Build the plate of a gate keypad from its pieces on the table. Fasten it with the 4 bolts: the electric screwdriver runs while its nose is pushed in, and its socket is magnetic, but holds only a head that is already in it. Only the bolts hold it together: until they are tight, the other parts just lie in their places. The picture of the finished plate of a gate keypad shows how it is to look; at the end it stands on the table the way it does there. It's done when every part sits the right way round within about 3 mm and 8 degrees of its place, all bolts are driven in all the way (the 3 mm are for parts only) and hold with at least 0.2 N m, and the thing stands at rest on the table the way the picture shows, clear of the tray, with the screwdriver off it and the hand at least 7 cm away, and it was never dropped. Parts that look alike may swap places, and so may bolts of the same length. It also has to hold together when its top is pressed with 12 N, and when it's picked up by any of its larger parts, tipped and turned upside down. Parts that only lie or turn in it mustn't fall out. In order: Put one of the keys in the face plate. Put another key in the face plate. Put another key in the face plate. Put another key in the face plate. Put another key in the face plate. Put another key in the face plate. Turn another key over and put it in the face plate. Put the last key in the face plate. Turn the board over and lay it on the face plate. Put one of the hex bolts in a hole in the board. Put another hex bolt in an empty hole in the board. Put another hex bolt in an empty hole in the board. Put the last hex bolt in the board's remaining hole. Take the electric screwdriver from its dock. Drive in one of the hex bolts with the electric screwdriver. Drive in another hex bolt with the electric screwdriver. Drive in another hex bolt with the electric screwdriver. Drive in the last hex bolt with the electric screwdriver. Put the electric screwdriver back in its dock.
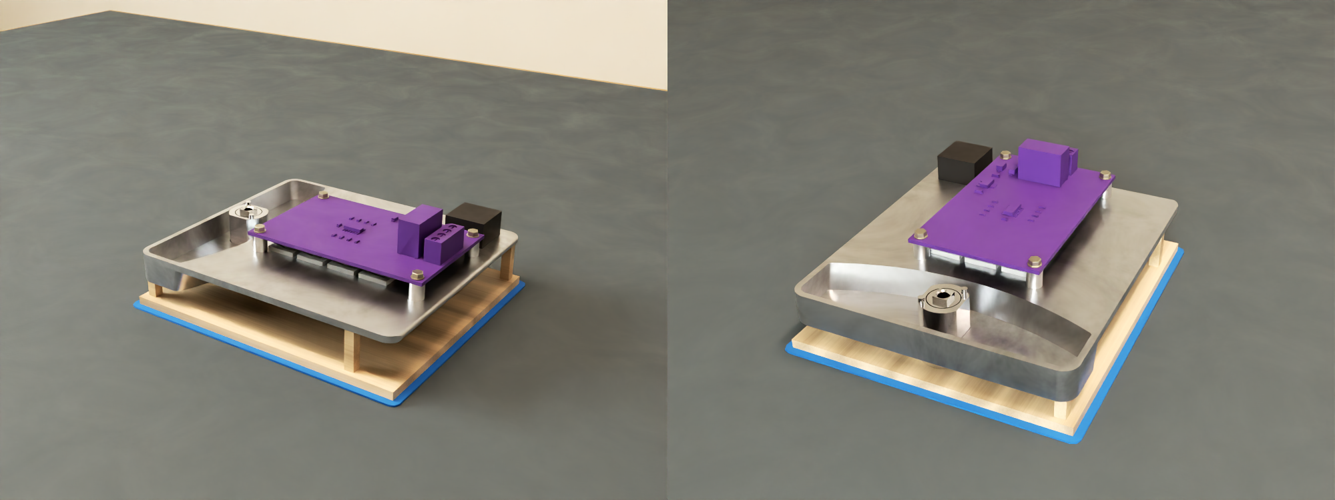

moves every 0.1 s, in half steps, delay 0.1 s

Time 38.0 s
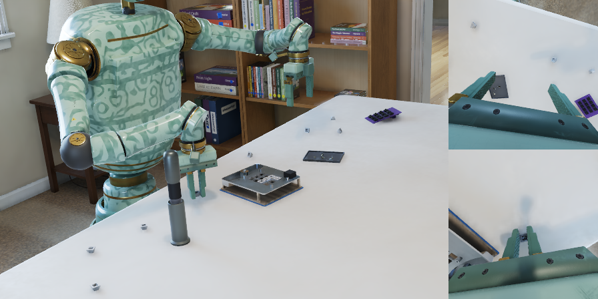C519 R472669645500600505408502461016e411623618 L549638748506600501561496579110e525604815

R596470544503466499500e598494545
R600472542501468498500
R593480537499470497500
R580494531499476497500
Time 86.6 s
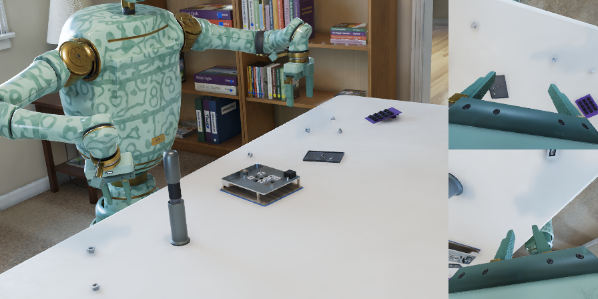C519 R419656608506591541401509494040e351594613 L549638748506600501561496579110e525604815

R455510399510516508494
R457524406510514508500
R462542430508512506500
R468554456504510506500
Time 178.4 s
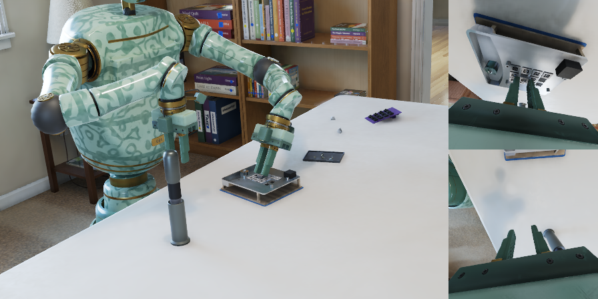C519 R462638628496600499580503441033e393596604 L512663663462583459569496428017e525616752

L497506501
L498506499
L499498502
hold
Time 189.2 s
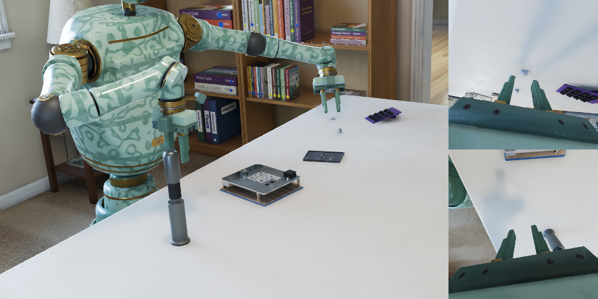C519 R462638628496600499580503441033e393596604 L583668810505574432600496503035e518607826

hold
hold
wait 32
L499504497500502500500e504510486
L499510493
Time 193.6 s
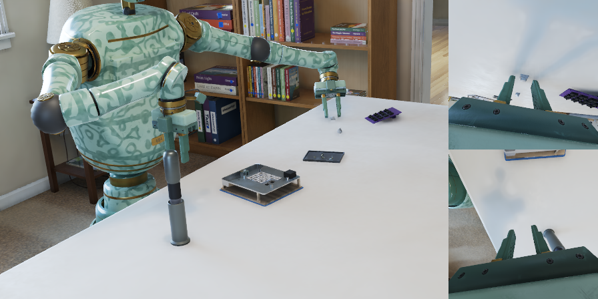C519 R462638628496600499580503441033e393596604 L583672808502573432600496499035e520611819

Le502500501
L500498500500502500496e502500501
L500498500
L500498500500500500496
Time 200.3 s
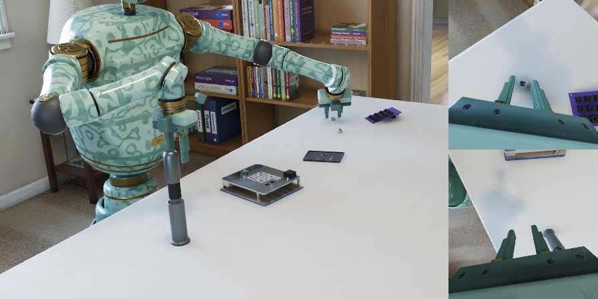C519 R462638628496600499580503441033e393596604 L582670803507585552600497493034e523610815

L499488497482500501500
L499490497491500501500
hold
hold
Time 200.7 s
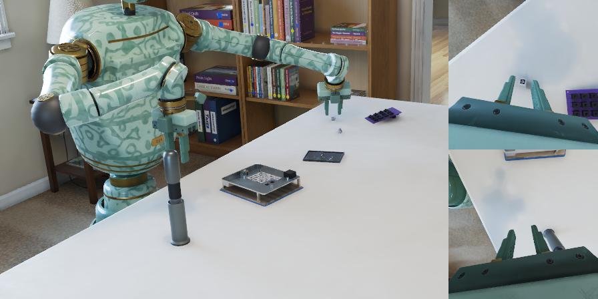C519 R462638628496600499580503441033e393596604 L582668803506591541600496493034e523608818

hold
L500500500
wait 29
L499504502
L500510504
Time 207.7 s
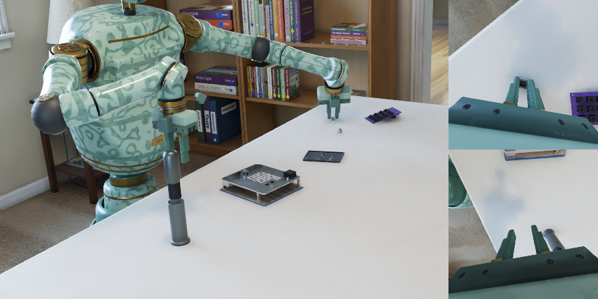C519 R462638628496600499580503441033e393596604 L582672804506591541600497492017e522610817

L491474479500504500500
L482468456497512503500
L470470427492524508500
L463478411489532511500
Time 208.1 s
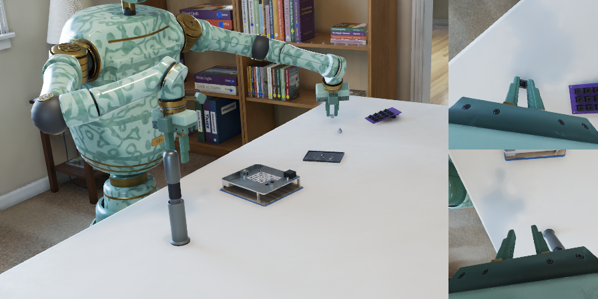C519 R462638628496600499580503441033e393596604 L579667797508592539599498486017e522608818

L461486406489534511500
L461490406489536511500
L461490406487538510500
L461492406487540510500
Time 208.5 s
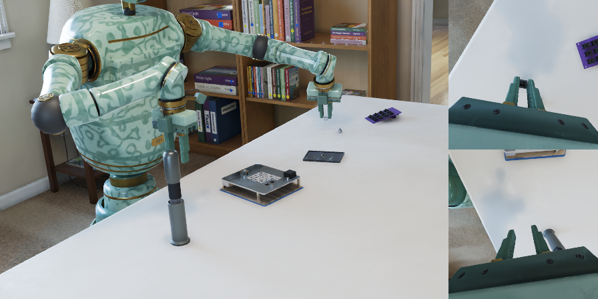C519 R462638628496600499580503441033e393596604 L571664778510595529592502460017e524609815

L463492407488542508500
L462492408489542506500
L460494408490544504500
L459496407490544504500
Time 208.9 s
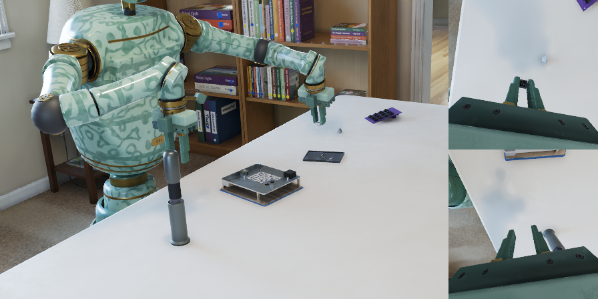C519 R462638628496600499580503441033e393596604 L562662758513598518575502433017e525613809

L459496407490544504500
L461496406490546502500
L463494407491548501500
L462494408492546499500
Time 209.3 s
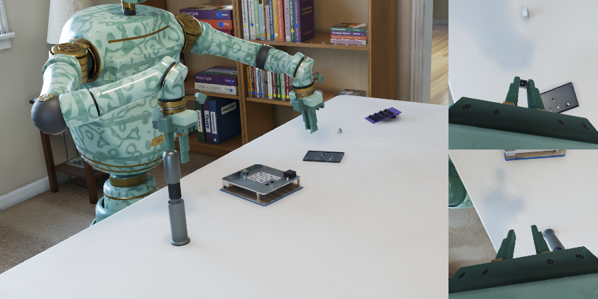C519 R462638628496600499580503441033e393596604 L554661739514599506548499412017e527617799

L460492410493546497500e498530447
L461492412492546494500
L461492412492546494500
L462492408493546495500
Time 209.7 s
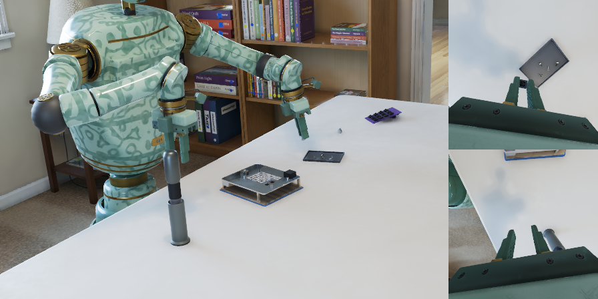C519 R462638628496600499580503441033e393596604 L546660720517598495514493401017e526623787

L462492408494546493500
L461492406493544491500
L462492404494544489500e484524428
L464492405496544490500
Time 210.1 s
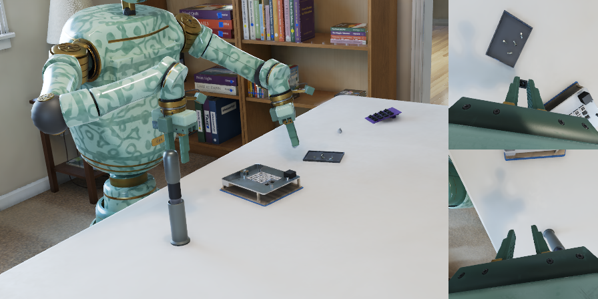C519 R462638628496600499580503441033e393596604 L538658701519597485480489403017e524627773

L462494404496542490500
L462492404495540487500
L461490406495538485500
L460494408495538485500
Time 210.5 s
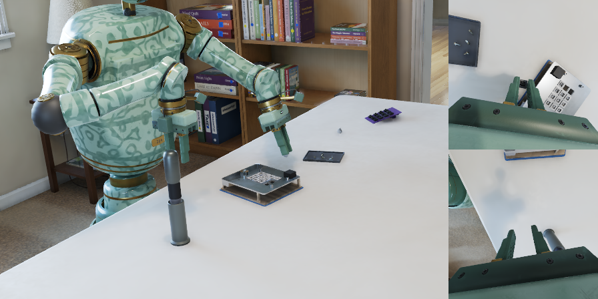C519 R462638628496600499580503441033e393596604 L530657680522595477450490414017e520629757

L462498410495536485500
L464504420496530488500
L471510429496524490500
L480516448497518492500
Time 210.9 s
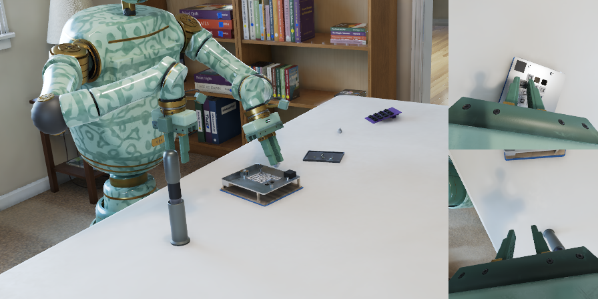C519 R462638628496600499580503441033e393596604 L522658662524592469430495429017e515627744

L487518473
L494514489498502499500
L497508497498502499500
L500504500
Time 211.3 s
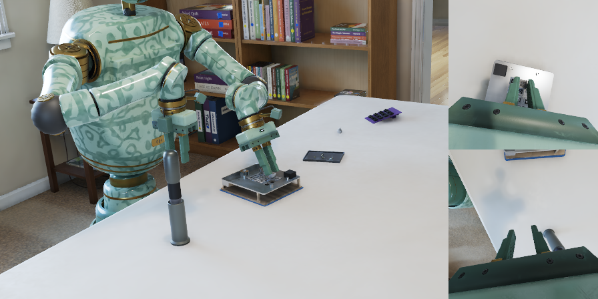C519 R462638628496600499580503441033e393596604 L520661656525591466425496434017e513628742

hold
hold
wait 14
L498500499
L498502499
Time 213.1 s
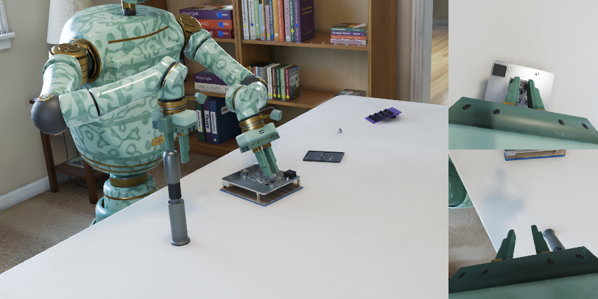C519 R462638628496600499580503441033e393596604 L520661656525591466425496434017e513628742

L500506500500498500500
L499506502
L497506501
L497508501
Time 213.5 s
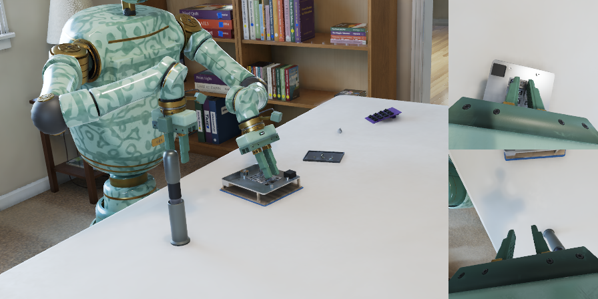C519 R462638628496600499580503441033e393596604 L520663656525591466425496434017e512628742

L500508500
L502506501
L500506500
L499508502
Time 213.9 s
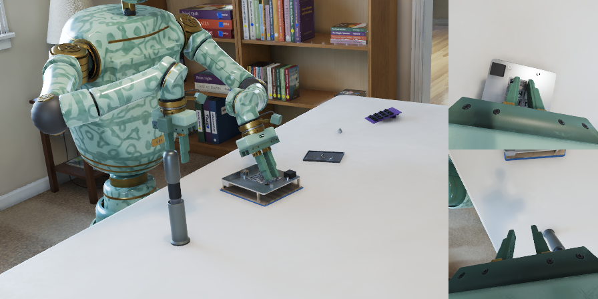C519 R462638628496600499580503441033e393596604 L520665655525591466425496434017e512629742

L499506502
L500498500
hold
hold
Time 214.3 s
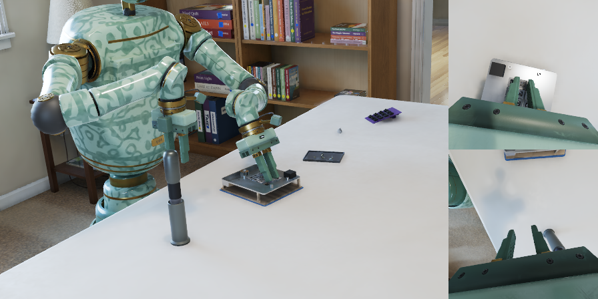C519 R462638628496600499580503441033e393596604 L520665655525591466425496434017e512629742

hold
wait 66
L497500501500500500490
hold
L497500503
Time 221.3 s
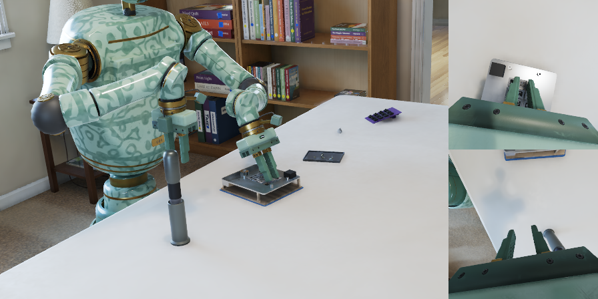C519 R462638628496600499580503441033e393596604 L520665655525591466425496434017e512629742

hold
L499500502500500500515
L499500502500500500506
hold
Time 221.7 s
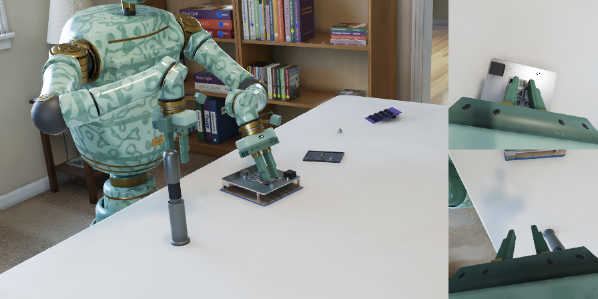C519 R462638628496600499580503441033e393596604 L520665656525591467425497434022e512629742

hold
L500500500
L500496500
L501488503
L506472511502498501500
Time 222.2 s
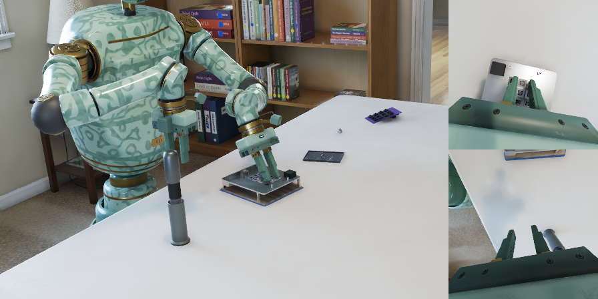C519 R462638628496600499580503441033e393596604 L520664656525591466425496434023e512629743

L514462530501496503500
L528456557501490507500
L543458583504486512500
L548466594505484515500
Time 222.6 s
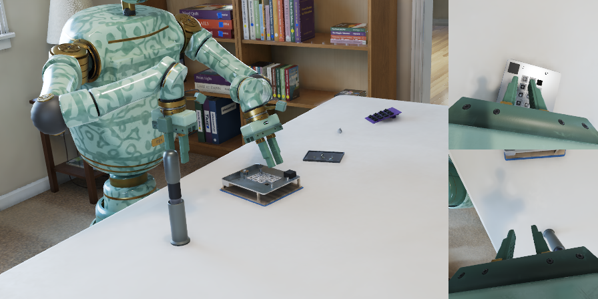C519 R462638628496600499580503441033e393596604 L526655667523592469430493429023e519627750

L546474597506482516505
L547480600506480516500
L550480599506480516500
L551480601508478516500
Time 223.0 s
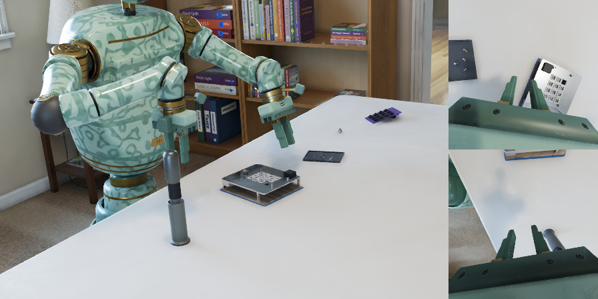C519 R462638628496600499580503441033e393596604 L536650688516596475441489420028e526623767

L549478601508478516500e521472574
L551480601508478516500
L551482601508478516505
L550482599509478515500
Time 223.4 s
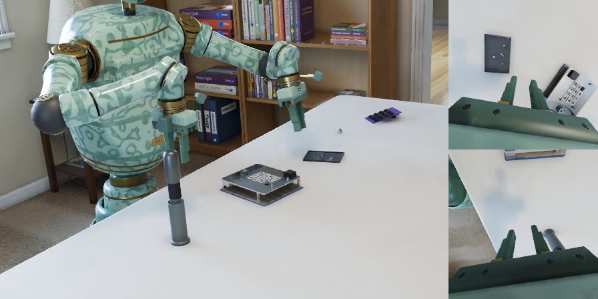C519 R462638628496600499580503441033e393596604 L547646709508598482457488411029e530617783

L548482598510478513500
L547480600510478513500
L549478601510478513500
L551478601511480511500
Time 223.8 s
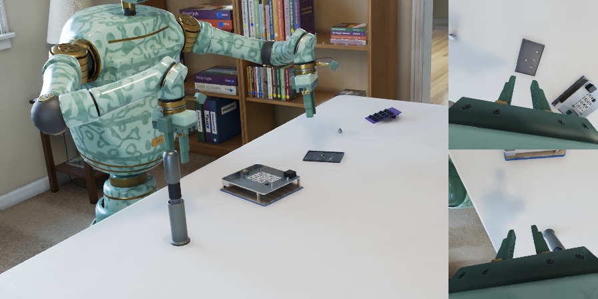C519 R462638628496600499580503441033e393596604 L558641730501599490473491404033e531608797

L549482596509482510500
L542484587508484508505e493480538
L535486573507488505500
L523492549505492504497
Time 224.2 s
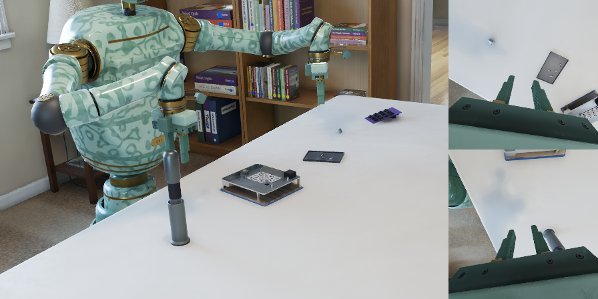C519 R462638628496600499580503441033e393596604 L567638748496600495484494401038e530603806

L516494530
L508496516
L505498509
hold
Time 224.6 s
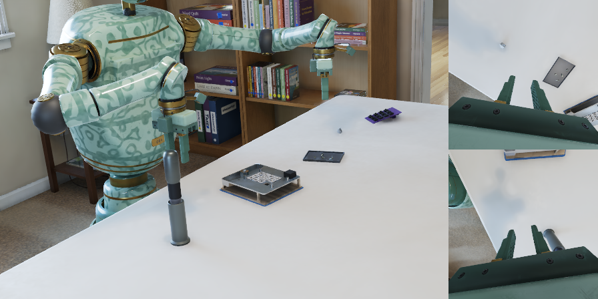C519 R462638628496600499580503441033e393596604 L570637752495600496486495401034e529602808

hold
L499498502
L499498502
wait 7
B500501500
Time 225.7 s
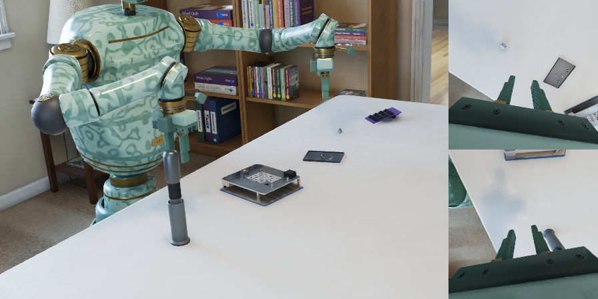C519 R462638628496600499580503441033e393596604 L570637753495600496486495401034e529602808

B500508499
B499521498
B499533497
B499540496
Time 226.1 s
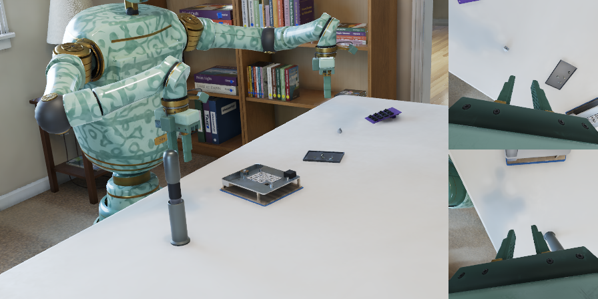C519 R466638634496600499580503440033e397596611 L575637758495600496486496401034e534602814

B499541495
B499535496
B499523498
B500510499
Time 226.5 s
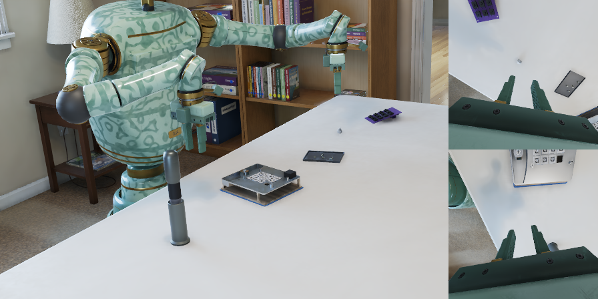C519 R473638646496600499580503439033e404596623 L584637769495600496485495401034e543602824

hold
hold
hold
hold
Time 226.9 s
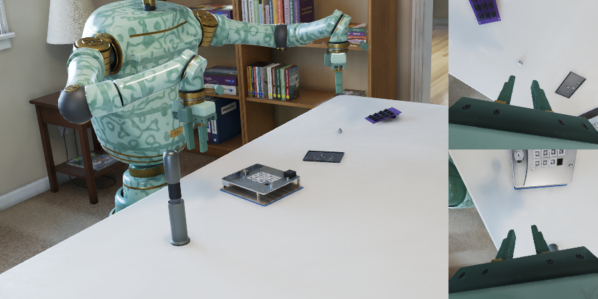C519 R473638646496600499579503439033e404596623 L584637769495600496485495401034e544602825

hold
hold
hold
hold
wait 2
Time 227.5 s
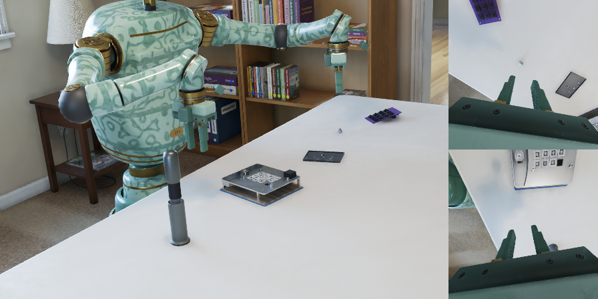C519 R473638646496600499579503439033e404596623 L584637769495600496485495401034e544602825

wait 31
R496498494500502500500 L500506500
R487498479500508500500 L504522502501502503500
R478500465500522500500 L507544503504510510500
R469502450500544500500 L510566502510520522500
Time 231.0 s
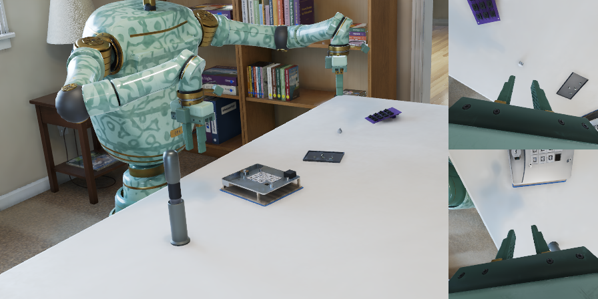C519 R471638642496600499574503433033e400596623 L585642769491600498482496402034e544604823

R465502444500556500500 L508580501513526531500
R468500448500554500500 L507582503513530536500
R473498456498542499500 L505578504511530535500
R482500471498524499500 L504566502507524529500
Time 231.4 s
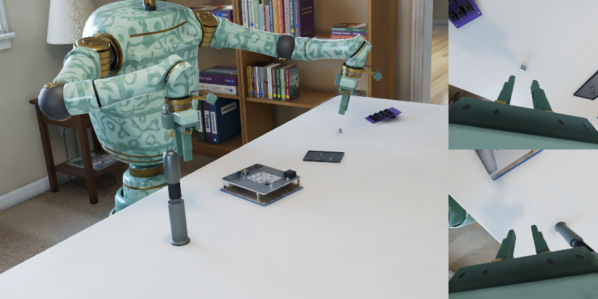C519 R464638630496600501544502410033e391593623 L588660769467594511462498407034e546611806

R489500485500510500500 L502550501505516519500
R493500491 L502534501502510510500
R495498496 L501522503501504503500
L501510503
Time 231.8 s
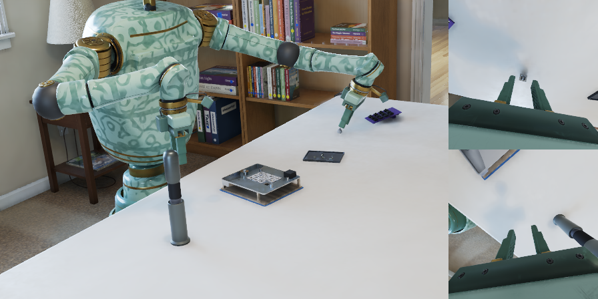C519 R462638628496600501540502408033e389593623 L589668769458589516455495411034e546613796

L500504500500502500500
hold
hold
hold
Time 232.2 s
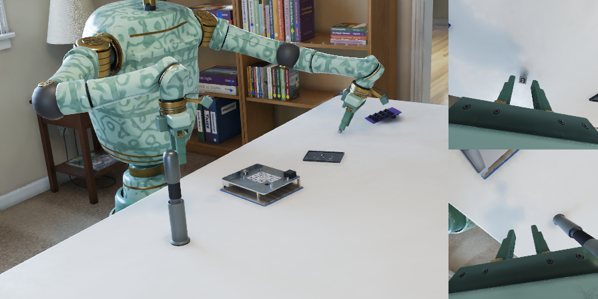C519 R462638628496600501541502409033e389593623 L589669769459589517454495411034e546613795

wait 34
L499500502
L499502502
L497504501500502500500
L497506501500504500500
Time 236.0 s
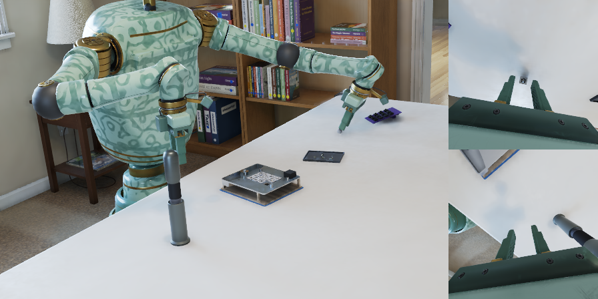C519 R462638628496600501541502409033e389593623 L588669769459589517454495411034e545614795

L497506501500506500500
L496506500500506500500
L496508500
L497508503501504498500
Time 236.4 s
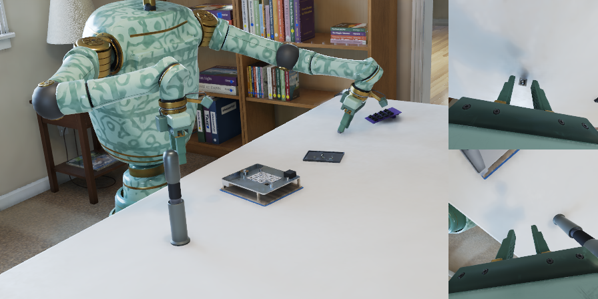C519 R462638628496600501540502409033e389593623 L588671769459589519451495413034e545615795

L497508503500506500500
L497508501500504500500
L498508499
L500506500
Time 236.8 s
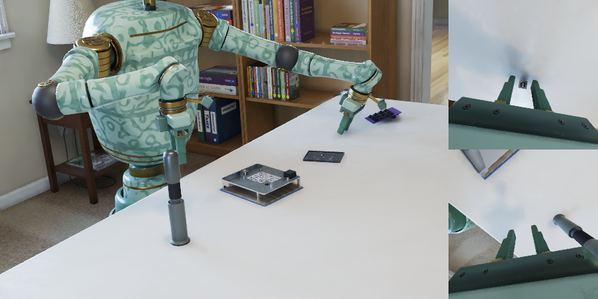C519 R462638628496600501541502409033e389593623 L588673769460589520448496414034e545616795

L500506500
L500498500
hold
hold
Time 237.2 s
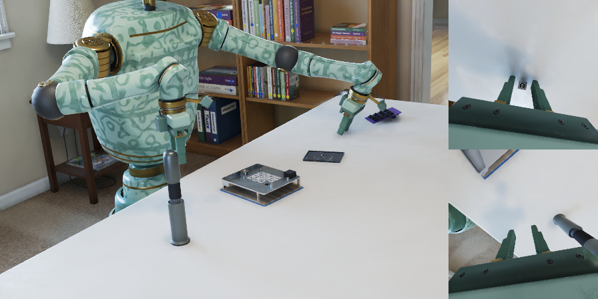C519 R462638628496600501541502409033e389593623 L588673769460589520448496414034e545616795

hold
hold
hold
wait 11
L499500502500500500496
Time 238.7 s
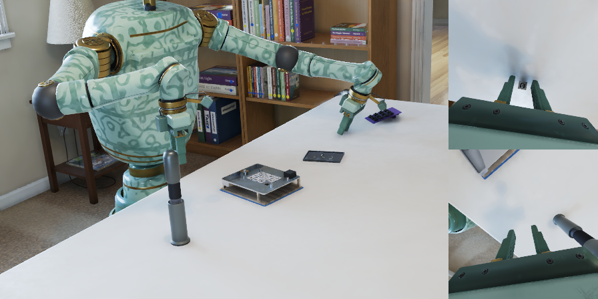C519 R462638628496600501540502409033e389593623 L588673769460589520448496414034e545616795

hold
L500500500500500500496
hold
L500498500500500500496
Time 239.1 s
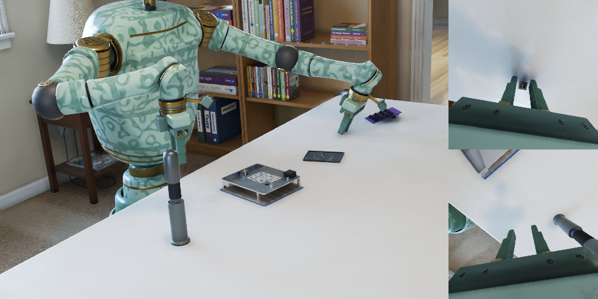C519 R462638628496600501541502409033e389593623 L588673769460589520448496415026e545616795

hold
L499500502500500500496
hold
L498500499500500500496
